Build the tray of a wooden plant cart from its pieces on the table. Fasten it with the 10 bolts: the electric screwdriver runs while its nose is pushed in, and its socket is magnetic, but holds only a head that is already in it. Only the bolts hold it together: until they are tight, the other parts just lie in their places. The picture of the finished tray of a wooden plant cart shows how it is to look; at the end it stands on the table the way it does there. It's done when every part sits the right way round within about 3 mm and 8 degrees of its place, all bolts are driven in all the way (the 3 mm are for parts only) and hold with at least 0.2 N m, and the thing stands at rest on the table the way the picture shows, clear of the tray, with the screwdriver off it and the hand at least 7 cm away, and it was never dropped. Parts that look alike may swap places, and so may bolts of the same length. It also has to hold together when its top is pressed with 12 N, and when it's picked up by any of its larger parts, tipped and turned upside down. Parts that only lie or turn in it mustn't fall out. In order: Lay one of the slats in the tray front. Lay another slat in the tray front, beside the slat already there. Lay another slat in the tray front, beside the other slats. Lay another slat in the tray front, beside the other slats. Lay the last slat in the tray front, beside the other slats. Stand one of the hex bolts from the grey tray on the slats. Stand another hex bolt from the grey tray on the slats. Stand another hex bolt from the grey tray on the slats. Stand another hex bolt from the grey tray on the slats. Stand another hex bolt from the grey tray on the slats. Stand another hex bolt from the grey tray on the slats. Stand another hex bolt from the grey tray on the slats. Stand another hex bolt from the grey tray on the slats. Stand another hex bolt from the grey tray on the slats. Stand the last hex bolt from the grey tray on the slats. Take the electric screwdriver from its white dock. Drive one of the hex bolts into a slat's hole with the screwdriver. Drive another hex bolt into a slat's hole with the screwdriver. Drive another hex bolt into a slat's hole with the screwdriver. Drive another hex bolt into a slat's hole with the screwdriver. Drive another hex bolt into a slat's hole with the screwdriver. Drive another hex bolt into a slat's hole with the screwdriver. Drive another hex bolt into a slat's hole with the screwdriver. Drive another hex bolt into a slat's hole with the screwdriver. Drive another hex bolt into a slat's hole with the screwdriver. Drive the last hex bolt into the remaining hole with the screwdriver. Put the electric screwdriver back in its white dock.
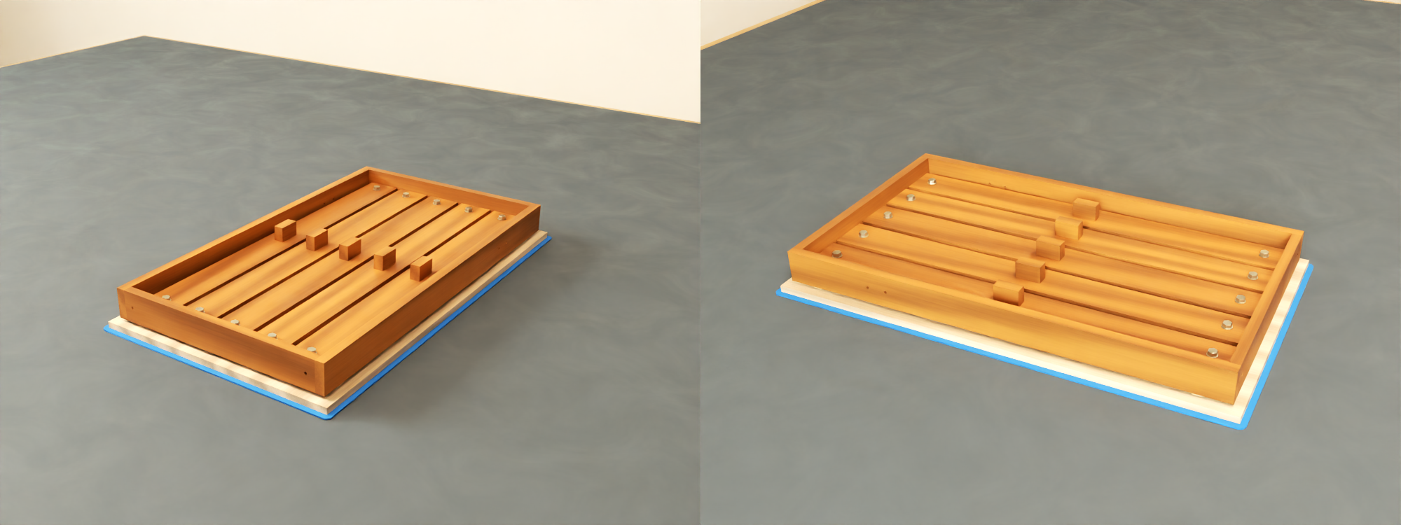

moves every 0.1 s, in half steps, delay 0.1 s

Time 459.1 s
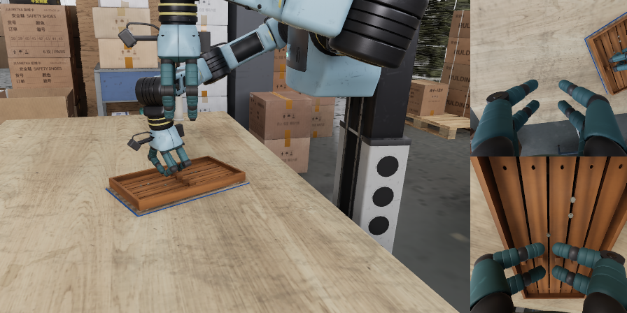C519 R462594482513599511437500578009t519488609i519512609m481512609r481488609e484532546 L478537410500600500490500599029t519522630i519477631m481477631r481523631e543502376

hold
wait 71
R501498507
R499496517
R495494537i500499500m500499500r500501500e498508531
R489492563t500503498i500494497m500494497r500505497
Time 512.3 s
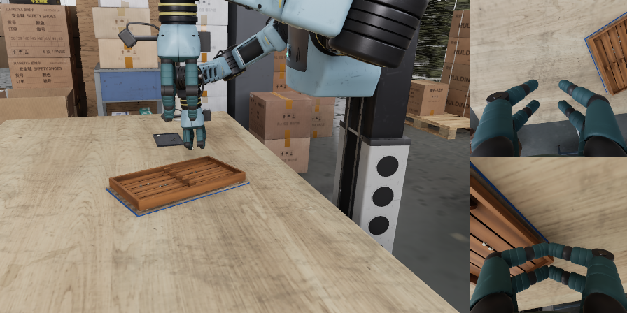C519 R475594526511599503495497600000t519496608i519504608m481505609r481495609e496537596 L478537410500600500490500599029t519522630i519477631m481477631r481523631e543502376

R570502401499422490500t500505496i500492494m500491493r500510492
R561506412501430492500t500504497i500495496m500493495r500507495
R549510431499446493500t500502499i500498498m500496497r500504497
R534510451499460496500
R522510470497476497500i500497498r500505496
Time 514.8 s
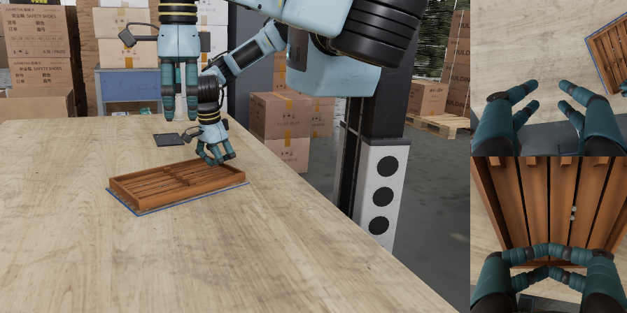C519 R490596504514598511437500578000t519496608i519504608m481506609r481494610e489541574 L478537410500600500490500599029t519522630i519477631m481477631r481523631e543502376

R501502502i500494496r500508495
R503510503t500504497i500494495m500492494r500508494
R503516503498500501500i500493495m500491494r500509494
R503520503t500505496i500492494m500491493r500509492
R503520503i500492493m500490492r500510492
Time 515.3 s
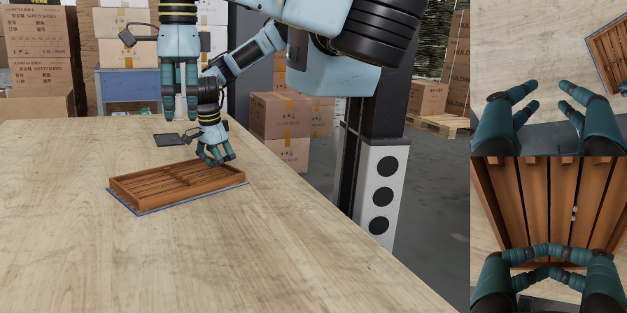C519 R490597504514598511437500578000t519496608i519504609m481506609r481495610e489541574 L478537410500600500490500599029t519522630i519477631m481477631r481523631e543502376

R501516502i500491493
R501512502t500506495i500491492r500511491
Ri500490492m500489491r500512491
R501504502i500490491m500488491r500512490
Rt500507494i500489490m500488490
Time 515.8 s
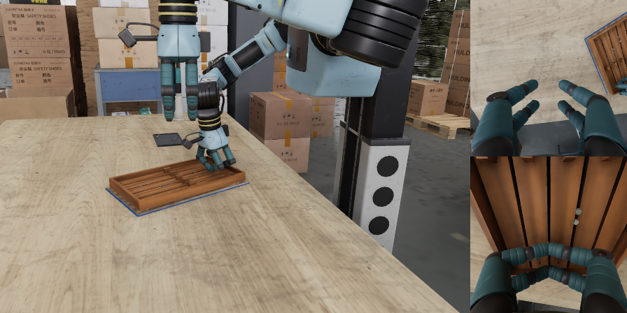C519 R490600504513598511437500578000t519496608i519504609m481506609r481495609e490542574 L478537410500600500490500599029t519522630i519477631m481477631r481523631e543502376

Rm500487489r500513489
Ri500488490
Rt500508493i500488489m500486488r500514488
Ri500487488r500514487
Rr500515487
hold
Ri500487489r500514487
Rt500506495i500490491m500489491r500512490
R500500503t500504497i500493494m500491494r500509493
Rt500503499i500496497m500494497r500506496
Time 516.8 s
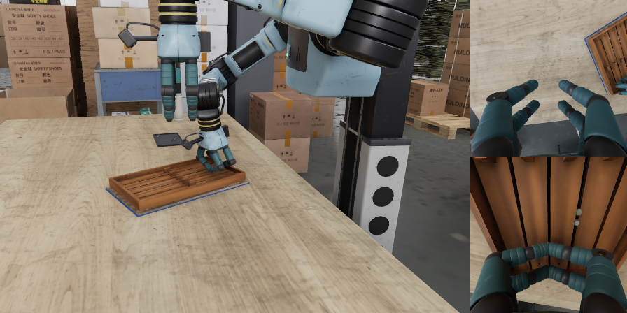C519 R490601504513599511437500578000t519496608i519504608m481505609r481495609e490542574 L478537410500600500490500599029t519522630i519477631m481477631r481523631e543502376

Rt500502499i500497498m500496497r500505497
Ri500496497m500495496r500506496
Rt500503498i500495496m500494495r500507495
Rm500493495
Rt500504497i500494495m500492494r500508494
Ri500493495r500508493
Rm500491494r500509493
Rt500505496i500492494m500491493r500509492
Rt500504497i500494495m500492494r500508494
Rt500499498i500499497m500498496r500502496
Rt500493500i500506500m500504499r500495499
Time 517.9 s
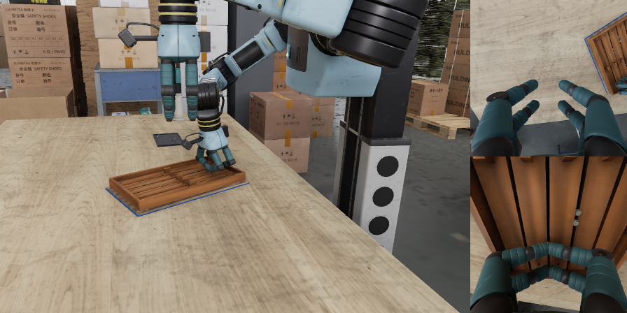C519 R490601504513599511437500578000t519496608i519504609m481506609r481495610e490542574 L478537410500600500490500599029t519522630i519477631m481477631r481523631e543502376

Rt500492501i500508501m500507500r500493500
Rr500494500
hold
hold
hold
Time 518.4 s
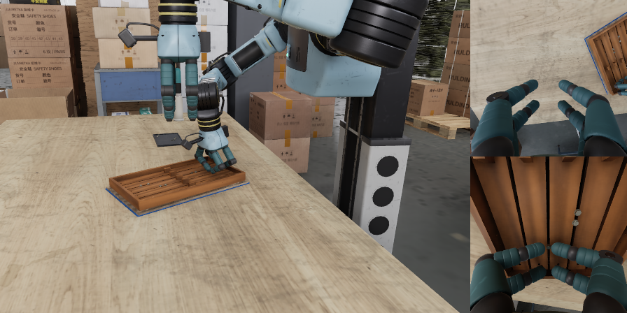C519 R490601504513599511437500578008t519488609i519512609m481513609r481488609e490542574 L478537410500600500490500599029t519522630i519477631m481477631r481523631e543502376

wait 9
R501496502
R501492502
R503484503
R504476505
R507468508
R508464509
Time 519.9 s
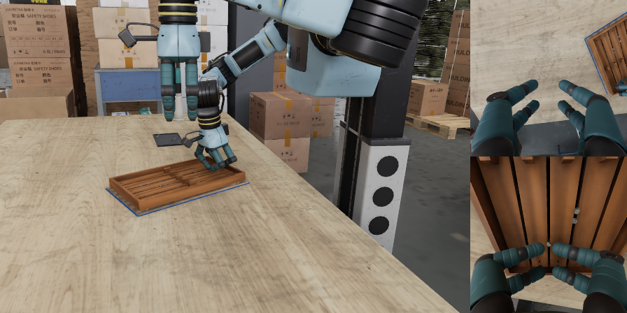C519 R490599504513599511437500578009t519488609i519512609m481513609r481488609e489542574 L478537410500600500490500599029t519522630i519477631m481477631r481523631e543502376

R508468509
hold
hold
hold
hold
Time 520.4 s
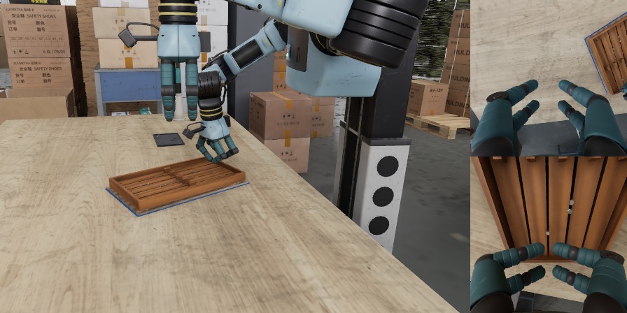C519 R491594505513599511437500578009t519488609i519512609m481513609r481488609e489540576 L478537410500600500490500599029t519522630i519477631m481477631r481523631e543502376

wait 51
R498498510
R494496521t500502500i500498500m500497500r500502500
R481494546500502500500t500502499i500497498m500497498r500503498
R468492570t500505497i500492495m500492495r500508495
R455492598500504500500t500507495i500488492m500489492r500511492
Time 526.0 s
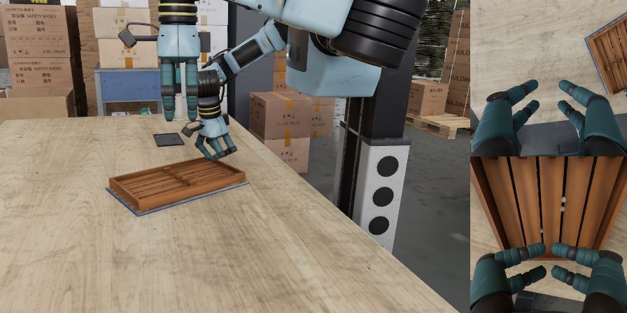C519 R489593509513599511438500578005t519489609i519510609m481511608r481490608e489540578 L478537410500600500490500599029t519522630i519477631m481477631r481523631e543502376

R448492617501506502500t500500501i500501502m500501502r500499502
R443494629501508502500
R442500634500510500500i500505503
R442506634500512500500m500502501
R442508634500514500500
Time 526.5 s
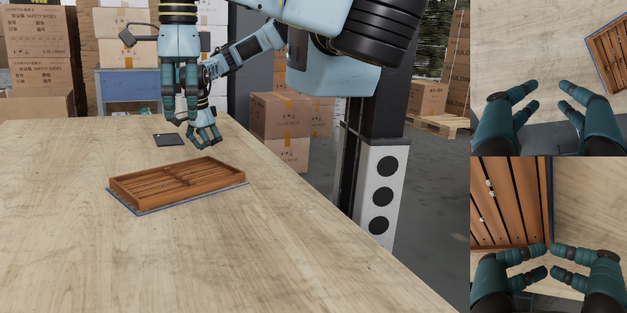C519 R479592532514599510442500581003t519491609i519510609m481510609r481490609e494533597 L478537410500600500490500599029t519522630i519477631m481477631r481523631e543502376

R445508631503514500500
R445506628503514500500
R443506627501512502500
R440508629501512502500
R437510632501512502500
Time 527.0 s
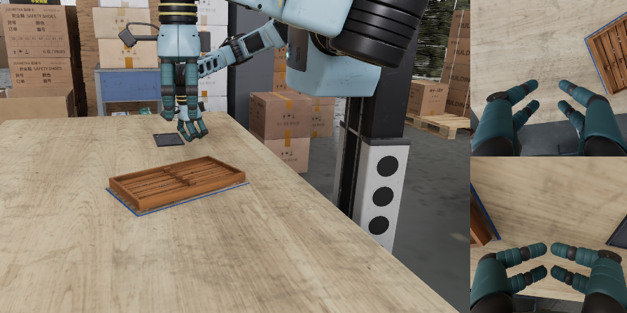C519 R468594557515599509449500586004t519490609i519510609m481510609r481490609e504526611 L478537410500600500490500599029t519522630i519477631m481477631r481523631e543502376

R437510635500514500500
R437510635501514502500
R440510632501514502500
R448512617501512502500
R458514598501510502500
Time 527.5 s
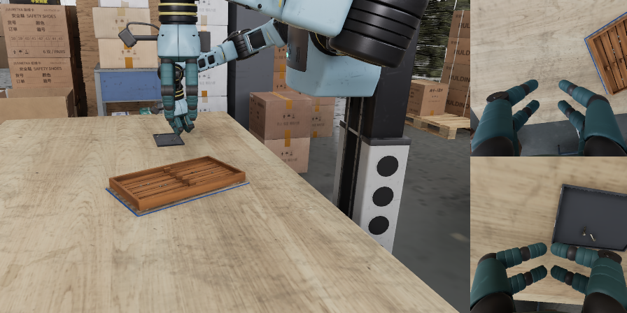C519 R456596583516598507457500590004t519490609i519510609m481510609r481490609e509521617 L478537410500600500490500599029t519522630i519477631m481477631r481523631e543502376

R471514568
R483514541501504502500
R493510519
hold
hold
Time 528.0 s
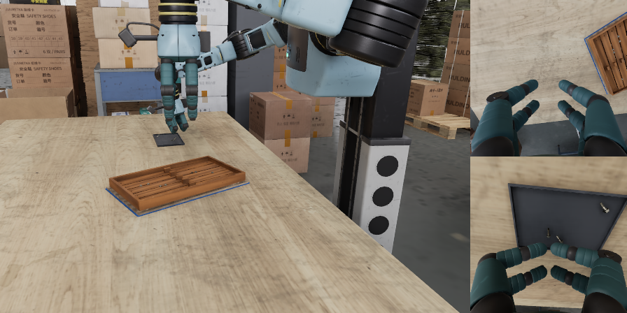C519 R451599594516598507461500592004t519490609i519510609m481510609r481490609e510521617 L478537410500600500490500599029t519522630i519477631m481477631r481523631e543502376

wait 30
R500500500
R499504498500498500500
R497508497
R497510497500496500500
R496512495500496500500
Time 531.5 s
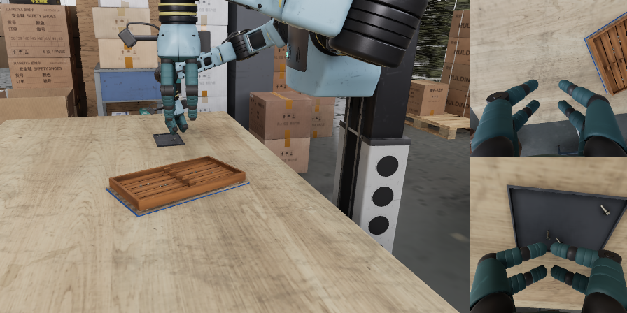C519 R451600594516598507460500592004t519490609i519510609m481510609r481490609e509521617 L478537410500600500490500599029t519522630i519477631m481477631r481523631e543502376

R496512495500496500500
R497514497
R500514500
R501512502
R503512500
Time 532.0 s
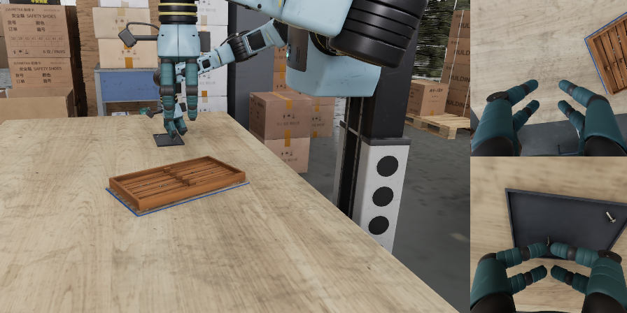C519 R450603593516598508458500591004t519490609i519510609m481510609r481490609e508523616 L478537410500600500490500599029t519522630i519477631m481477631r481523631e543502376

R502510499
R502510499
hold
R501506502
R500506500
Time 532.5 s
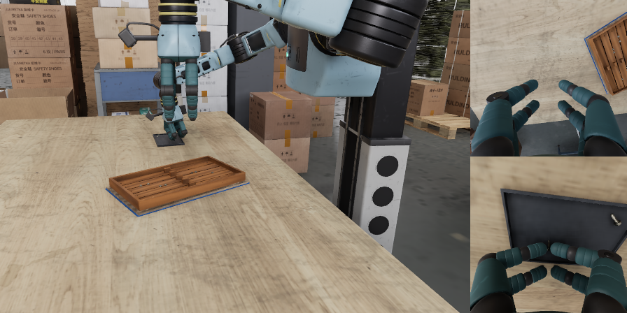C519 R450605593516598508458500591004t519490609i519510609m481510609r481490609e508524615 L478537410500600500490500599029t519522630i519477631m481477631r481523631e543502376

R500506500
R502506499
hold
R503498500
hold
Rt500499501i500500501
hold
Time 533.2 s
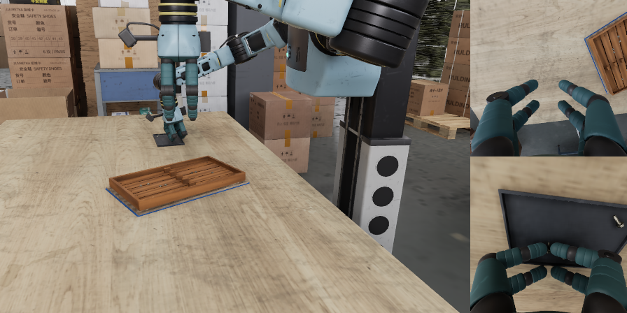C519 R450606593516598508458500591004t519491609i519510609m481510609r481490609e508524615 L478537410500600500490500599029t519522630i519477631m481477631r481523631e543502376

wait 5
R503500500t500505500i500495500m500495500r500505500
R503502500
R504502502t500505500i500495500m500495500r500505500
Rt500502499i500496498m500497498r500503498
Rt500506495i500490493m500491493r500509493
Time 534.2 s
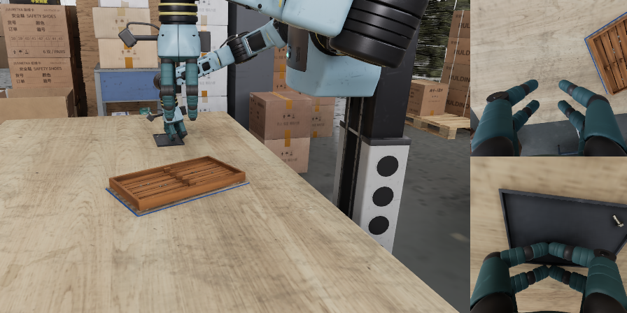C519 R450606593515599508458500591000t519495609i519506609m481507610r481494610e508524615 L478537410500600500490500599029t519522630i519477631m481477631r481523631e543502376

Rt500504497i500494496m500493495r500507495
R503500500t500503498i500495497m500495496r500505496
R503498500i500495496m500494496r500506496
R503496500i500494496
R503492500t500504497i500494495m500493495r500507495
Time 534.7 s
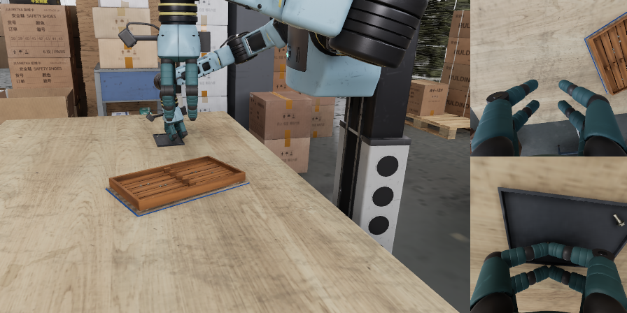C519 R450606593516598508458500591000t519495609i519505609m481506609r481495609e508524615 L478537410500600500490500599029t519522630i519477631m481477631r481523631e543502376

R503486500t500505497i500493495
R503478500t500505496i500492494m500492494r500508494
R504474502m500491494r500509494
R505470503t500506495i500491493m500491493r500509493
R505474503m500490492r500510492
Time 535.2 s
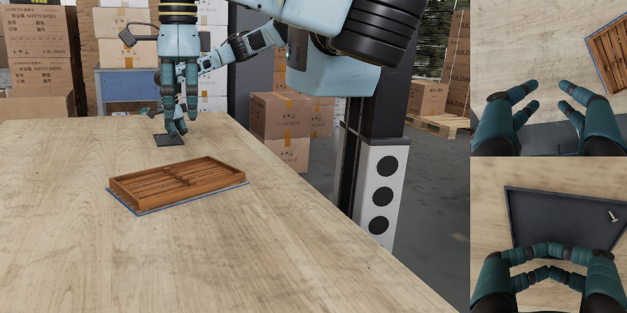C519 R451603593516598508458500591000t519495609i519505609m481505609r481495609e509523616 L478537410500600500490500599029t519522630i519477631m481477631r481523631e543502376

Ri500490492
Rt500507494m500489491r500511491
R501496502i500489491
Rr500512490
Rt500508494i500488490m500488490
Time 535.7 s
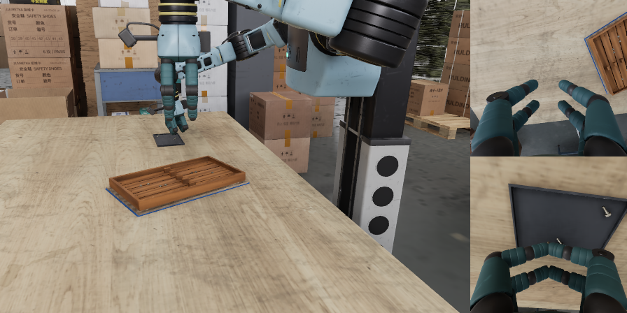C519 R451600594516598508458500591000t519495609i519505609m481505609r481495609e509521617 L478537410500600500490500599029t519522630i519477631m481477631r481523631e543502376

Rt500508493i500488489m500488489r500513489
Ri500487489m500487489
Rt500509492i500487488m500487488r500514488
Ri500486488m500486488
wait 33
R502496496
R504492489
R503486476
R504480459500498500500
R506476437
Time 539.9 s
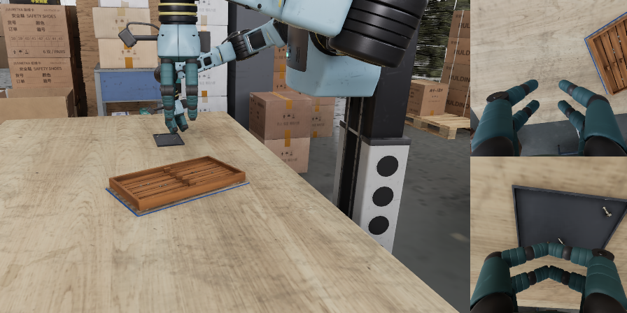C519 R451599592516598508458500591000t519495609i519505609m481505608r481495609e509521617 L478537410500600500490500599029t519522630i519477631m481477631r481523631e543502376

R507474414500496500500
R506476394500496500500
R505484381500494500500
R505490376500492500500
R510496375500492500500
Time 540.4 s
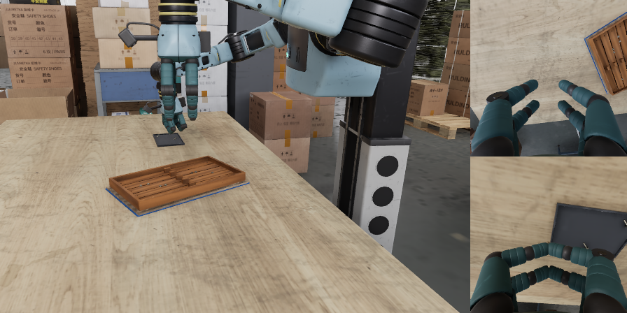C519 R451595576515598508456499590000t519495609i519505609m481505608r481495609e505523613 L478537410500600500490500599029t519522630i519477631m481477631r481523631e543502376

R511496376500492500500
R511496373500492500500
R511496370498492501500
R510496366497492500500
R510494366497492500500
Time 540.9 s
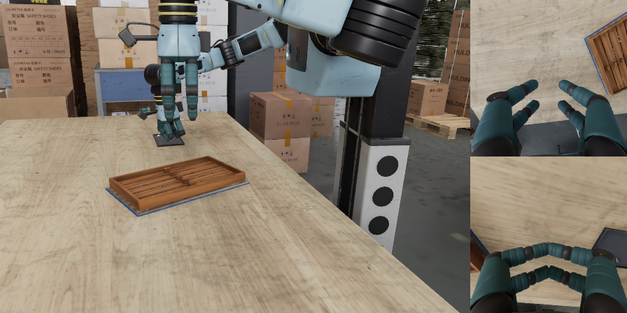C519 R452594552515598510451499587000t519495609i519505609m481505608r481495609e495528602 L478537410500600500490500599029t519522630i519477631m481477631r481523631e543502376

R509494370500492500500
R507494371500492500500
R508498373500492500500
R507500371498490501500
R507498371498490501500
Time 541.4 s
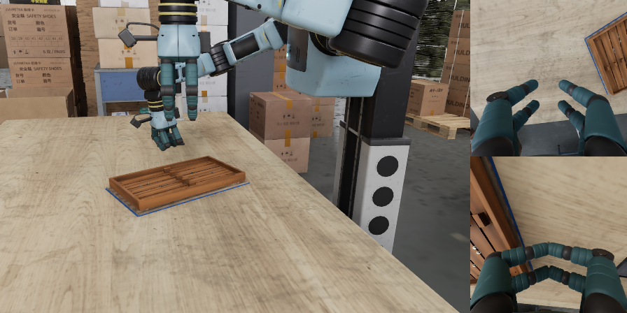C519 R453594526515598510447499585000t519495609i519505609m481505608r481495609e486532584 L478537410500600500490500599029t519522630i519477631m481477631r481523631e543502376

R507498374498490501500
R507498377498492501500
R508498379498492501500
R510498375498492501500
R511500379498492501500
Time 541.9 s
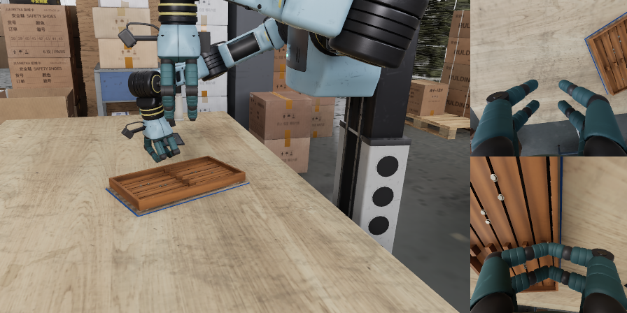C519 R454594501515598511442499581000t519495609i519505609m481505608r481495609e482532562 L478537410500600500490500599029t519522630i519477631m481477631r481523631e543502376

R509502386498492501500
R505506405
R506508428497494503500
R503510452
R503512473
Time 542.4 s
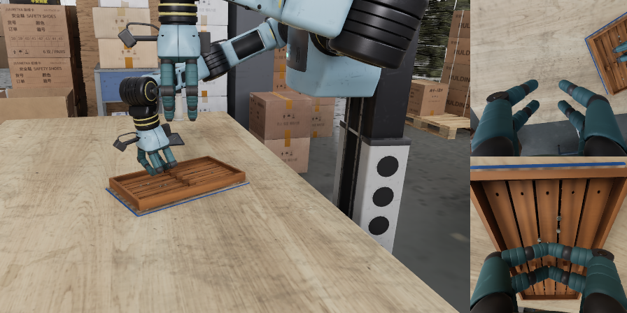C519 R455594480515598512438500578000t519495609i519505609m481505608r481495609e485529539 L478537410500600500490500599029t519522630i519477631m481477631r481523631e543502376

R501510489
hold
hold
hold
hold
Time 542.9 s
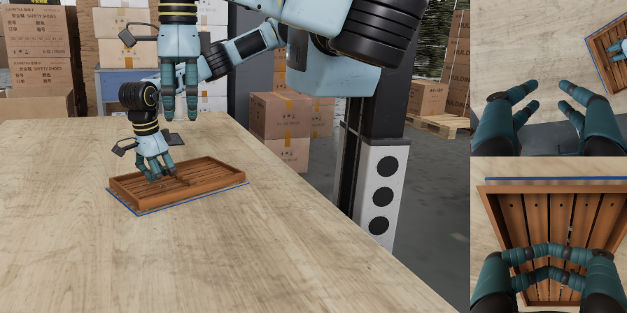C519 R455596476513598511437500578000t519495609i519505609m481505608r481495609e486529534 L478537410500600500490500599029t519522630i519477631m481477631r481523631e543502376

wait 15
R503500503
R503504503501500502500
R503510503
R504516502
R503518500
R503516500
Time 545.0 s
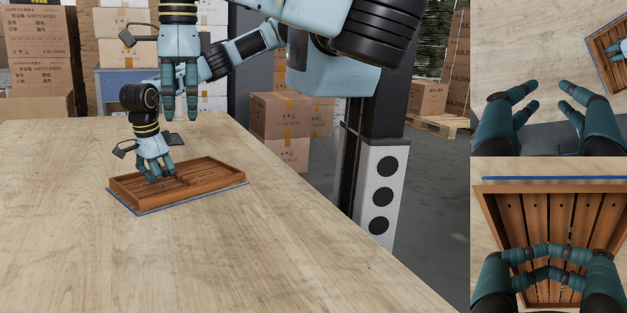C519 R455598476513598512437499578000t519495609i519505609m481505608r481495609e487529534 L478537410500600500490500599029t519522630i519477631m481477631r481523631e543502376

R501514502
hold
R503506503
hold
R503500503
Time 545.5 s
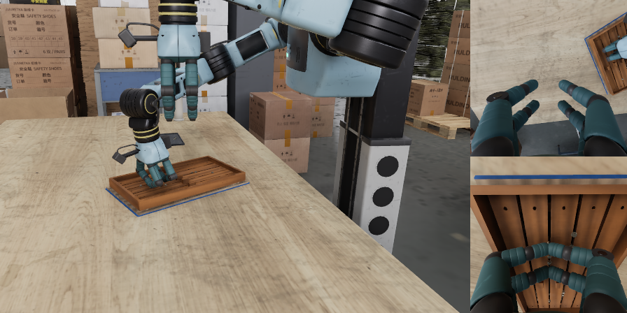C519 R455600476513598512437499578000t519495609i519505609m481505608r481495609e488530533 L478537410500600500490500599029t519522630i519477631m481477631r481523631e543502376

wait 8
R501500504
hold
hold
hold
R503498503
hold
hold
hold
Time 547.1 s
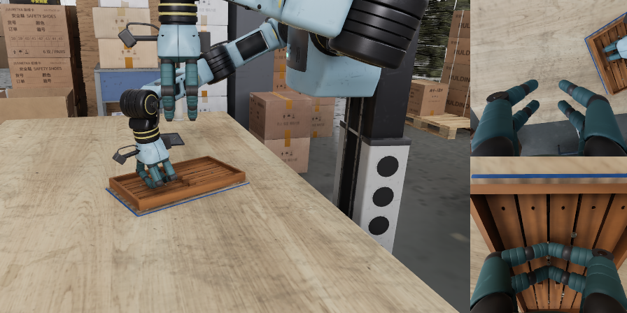C519 R455601476513598512437499578000t519495609i519505609m481505608r481495609e488530533 L478537410500600500490500599029t519522630i519477631m481477631r481523631e543502376

hold
Rt500506495i500491493m500491493r500509493
Rt500501499i500498499m500498499r500502499
Rt500498500i500502500m500502500r500498500
Rt500496500i500504500m500504500r500496500
Rt500493500i500508500m500506499r500494499
Rt500494500m500505500
Rr500496500
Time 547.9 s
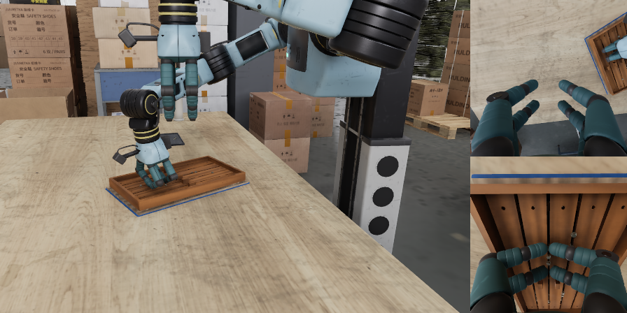C519 R455601476513598512437499578004t519490609i519510609m481510609r481490609e487530533 L478537410500600500490500599029t519522630i519477631m481477631r481523631e543502376

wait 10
R503496503
R501492502
R503484503
R504474505
R507466505
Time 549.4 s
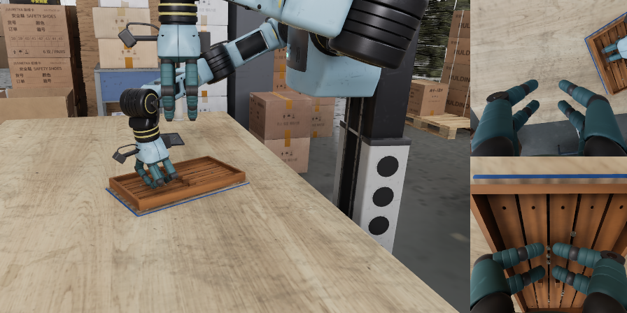C519 R455600476513598512437499578009t519487609i519513609m481512609r481488609e487530533 L478537410500600500490500599029t519522630i519477631m481477631r481523631e543502376

R509462508
R509468508
R508478506
hold
hold
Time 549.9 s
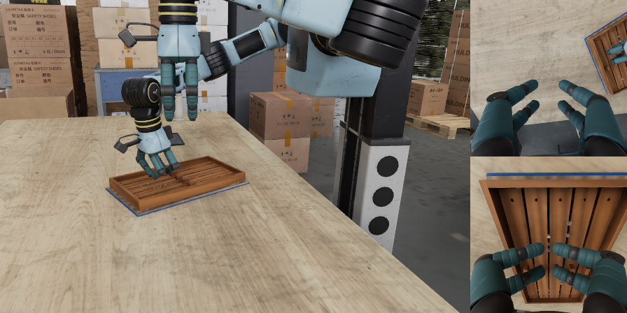C519 R456594477513599512437499578009t519487609i519513609m481512609r481488609e485529537 L478537410500600500490500599029t519522630i519477631m481477631r481523631e543502376

R503496503
hold
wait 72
R501500507
R500498518
R499496535t500501500i500499500m500499500r500501500
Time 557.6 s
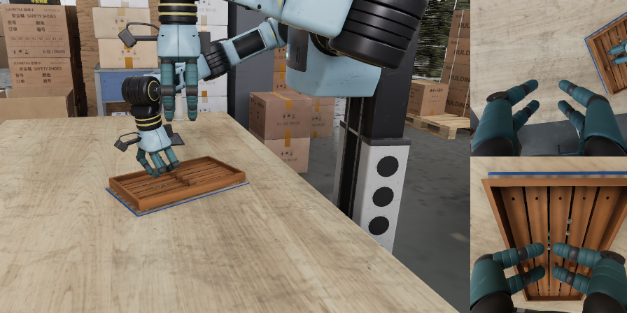C519 R456594477513598512437499578009t519487609i519513609m481512609r481488609e485529537 L478537410500600500490500599029t519522630i519477631m481477631r481523631e543502376

R497494561t500504498i500494497m500494497r500506497
R496494586t500507495i500489492m500489492r500511492e484518588
R494494614500498500500t500509493i500486489m500486489r500514489
R494494630500496500500t500499503i500502503m500503503r500498503
R495496637502494499500t500497504
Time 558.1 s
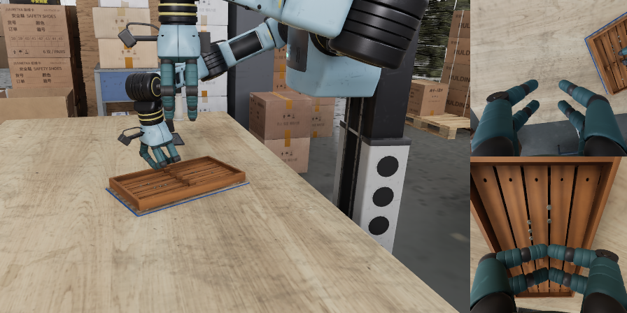C519 R455593489512599511437499578000t519493605i519505604m481505605r481494605e482531551 L478537410500600500490500599029t519522630i519477631m481477631r481523631e543502376

R495498637502490499500r500496504
R496502639502488499500
R495506640502486499500
R495508640500486497500
R493508641500486497500
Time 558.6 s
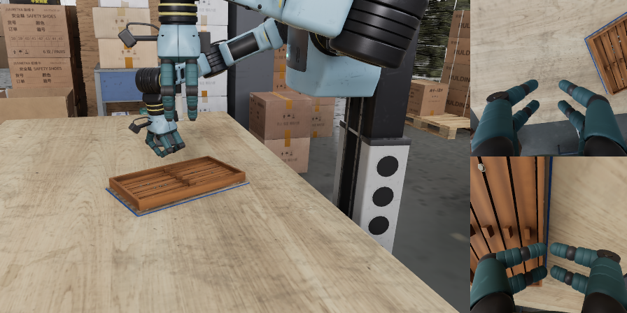C519 R454593515511599512432499573003t519490609i519509609m481510609r481490609e483531576 L478537410500600500490500599029t519522630i519477631m481477631r481523631e543502376

R493506644502486499500
R492504645502486499500
R493502647502484499500
R493502647502484499500
R491504641500486500500
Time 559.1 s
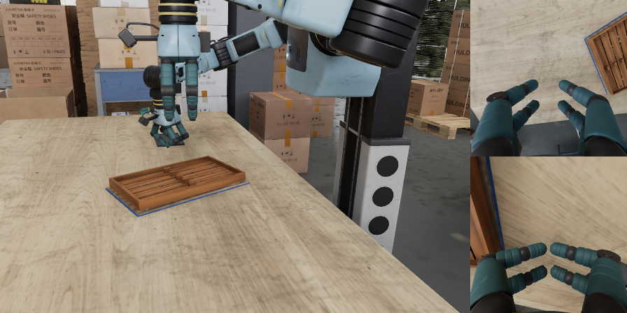C519 R453594543510599513425499566003t519490609i519510609m481510609r481490609e491528597 L478537410500600500490500599029t519522630i519477631m481477631r481523631e543502376

R491506638500486500500
R489506640500486500500
R492506643502486499500
R492504640503486500500
R492504637503486500500
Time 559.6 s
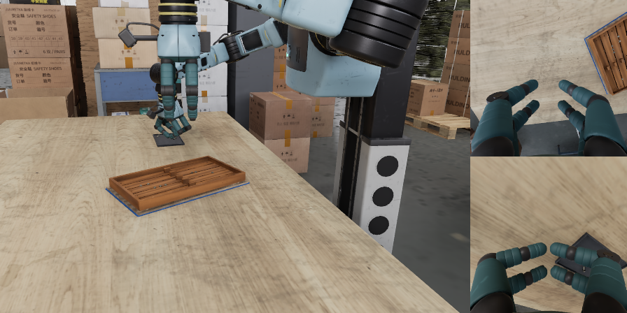C519 R451595570509599514419500559003t519490609i519510609m481510609r481490609e502522611 L478537410500600500490500599029t519522630i519477631m481477631r481523631e543502376

R494506636501486502500
R496510629500486500500
R500512609500488500500
R500512582
R501512552501494502500
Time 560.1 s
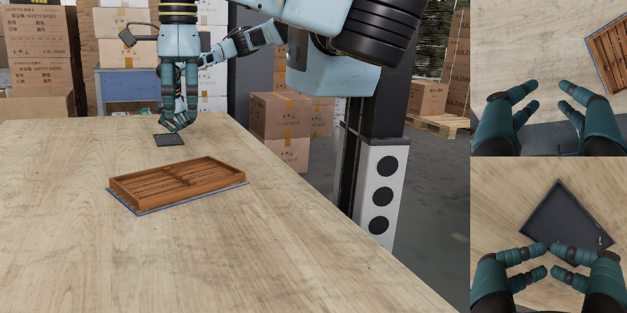C519 R450597596508599515414500551003t519490609i519510609m481510609r481490609e510518619 L478537410500600500490500599029t519522630i519477631m481477631r481523631e543502376

R501512528
R501508513
hold
hold
hold
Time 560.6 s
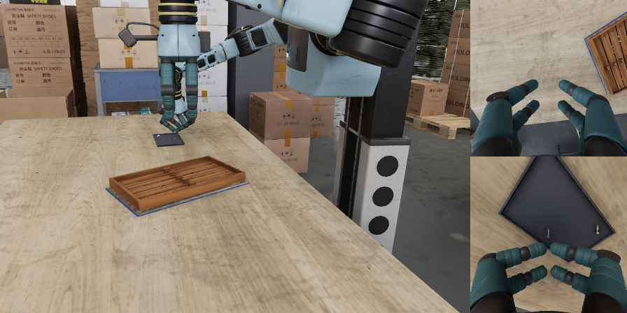C519 R450599603508599515413499549003t519490609i519510609m481510609r481490609e512518620 L478537410500600500490500599029t519522630i519477631m481477631r481523631e543502376

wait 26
R502502499500502500500
R499506496
R499510493502504499500
R499512493502504499500
R499514493
